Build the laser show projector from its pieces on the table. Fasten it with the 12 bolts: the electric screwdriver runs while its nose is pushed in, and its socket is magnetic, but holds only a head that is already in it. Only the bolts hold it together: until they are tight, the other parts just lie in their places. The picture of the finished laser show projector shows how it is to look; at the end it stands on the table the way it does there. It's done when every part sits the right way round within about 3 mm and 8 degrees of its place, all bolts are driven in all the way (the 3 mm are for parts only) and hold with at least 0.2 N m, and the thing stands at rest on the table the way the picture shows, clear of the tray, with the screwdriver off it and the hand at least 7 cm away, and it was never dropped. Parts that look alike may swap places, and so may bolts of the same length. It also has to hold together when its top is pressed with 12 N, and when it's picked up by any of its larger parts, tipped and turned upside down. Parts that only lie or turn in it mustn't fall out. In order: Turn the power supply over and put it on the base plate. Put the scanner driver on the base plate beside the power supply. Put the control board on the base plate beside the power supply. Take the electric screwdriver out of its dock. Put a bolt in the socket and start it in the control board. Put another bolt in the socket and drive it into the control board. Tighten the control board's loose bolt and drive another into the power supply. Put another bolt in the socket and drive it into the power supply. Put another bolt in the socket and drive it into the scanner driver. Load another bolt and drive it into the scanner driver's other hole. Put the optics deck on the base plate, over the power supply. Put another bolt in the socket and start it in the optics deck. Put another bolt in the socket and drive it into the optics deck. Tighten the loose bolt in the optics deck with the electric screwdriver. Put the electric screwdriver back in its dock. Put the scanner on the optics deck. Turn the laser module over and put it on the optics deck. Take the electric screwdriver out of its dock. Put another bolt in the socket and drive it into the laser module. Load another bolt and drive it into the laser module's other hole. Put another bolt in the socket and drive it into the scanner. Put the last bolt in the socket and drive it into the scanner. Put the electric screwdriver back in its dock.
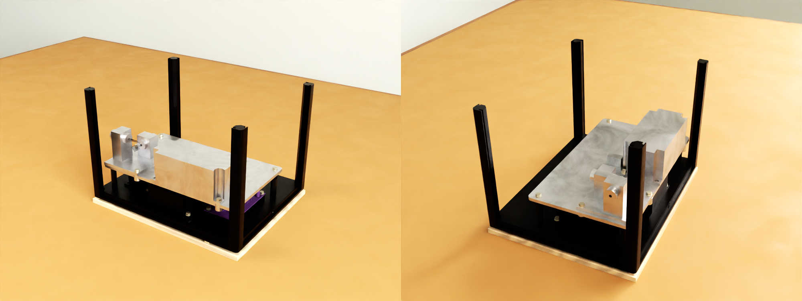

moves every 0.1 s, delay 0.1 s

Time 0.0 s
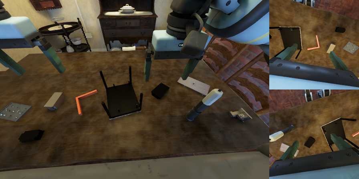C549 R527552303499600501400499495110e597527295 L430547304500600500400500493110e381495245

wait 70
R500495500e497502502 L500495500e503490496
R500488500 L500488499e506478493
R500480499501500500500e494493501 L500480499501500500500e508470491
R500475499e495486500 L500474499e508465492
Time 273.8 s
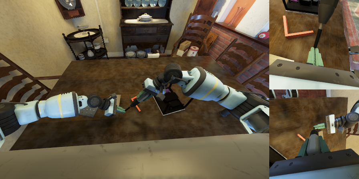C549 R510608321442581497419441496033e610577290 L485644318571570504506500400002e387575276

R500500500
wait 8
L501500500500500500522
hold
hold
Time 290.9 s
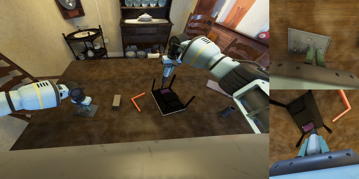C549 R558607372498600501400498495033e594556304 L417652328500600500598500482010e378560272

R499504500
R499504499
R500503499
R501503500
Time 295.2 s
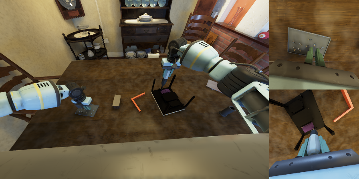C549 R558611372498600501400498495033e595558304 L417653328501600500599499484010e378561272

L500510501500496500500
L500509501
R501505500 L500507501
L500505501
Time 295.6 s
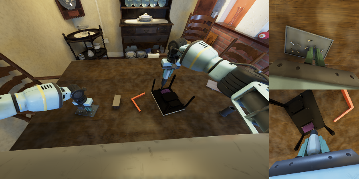C549 R558612372498600501400498495033e594559304 L417658328501600500599499489010e379563273

L500503500
hold
R500505500 L500500500500500500490
hold
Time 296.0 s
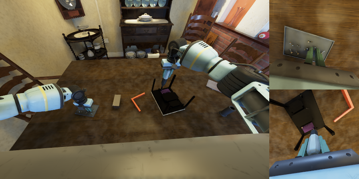C549 R558612372498600501400498495033e594559304 L417659328501600500599499489010e380564273

hold
R501505500
hold
hold
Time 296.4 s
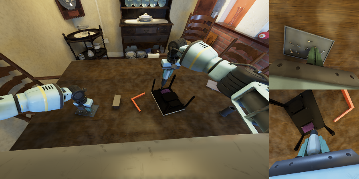C549 R558612372498600501400498495033e594559304 L417659328501600500599499489002e380564273

R500505500
hold
hold
R501505500
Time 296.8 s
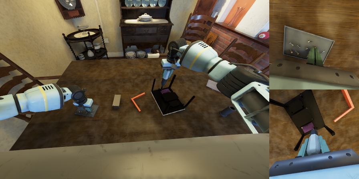C549 R558612372498600501400498495033e594559304 L417659328501600500599499489002e380564273

L500498500
L500495500
R500505500 L500489501
R500506499 L500484501
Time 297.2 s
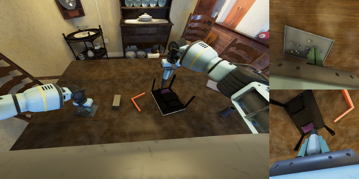C549 R558612372498600501400498495033e594559304 L417658328501600500599499489002e379564273

L501485501
R501505500 L501490500
L501495500
R501506500
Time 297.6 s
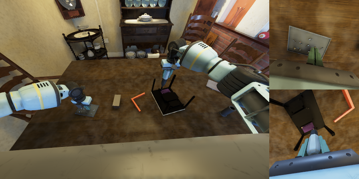C549 R558612372498600501400498494033e594559304 L418652328501600500599499489002e378561272

hold
L500500501
hold
hold
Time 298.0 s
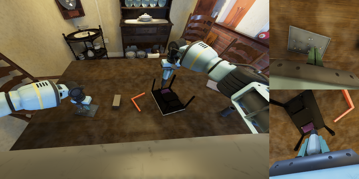C549 R558612372498600501400498495033e594559304 L418652328501600500599499489002e378561272

hold
R501505500
R501504500
R501501500
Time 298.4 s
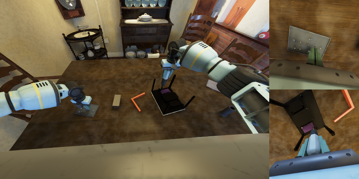C549 R558612372498600501400498495033e594559304 L418651328501600500599499489002e378561272

R500498499
R500494500
R499489500
R500481500
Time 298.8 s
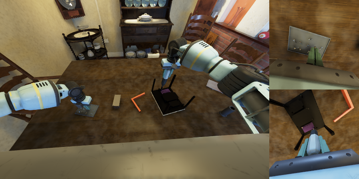C549 R558611372498600501400498495033e595558304 L418651328501600500599499489002e378561272

R501477499
R505480498
R512483497
R523488495
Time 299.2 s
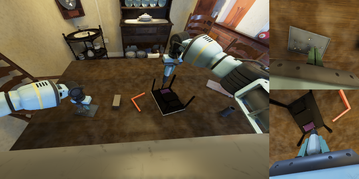C549 R559603372498600501400498495033e596555304 L418651328501600500599499489002e378561272

R532494494
R535499494
R531503494
R522503496
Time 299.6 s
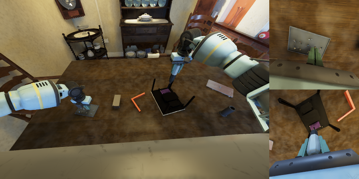C549 R571600370498600501400498495033e604553300 L418651328501600500599499489002e378561272

R513502498499500499500
hold
hold
R500499500
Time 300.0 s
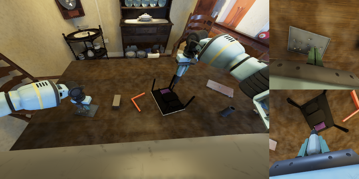C549 R578602369499600500400499495033e608554298 L418651328501600500599499489002e378561272

hold
hold
hold
hold
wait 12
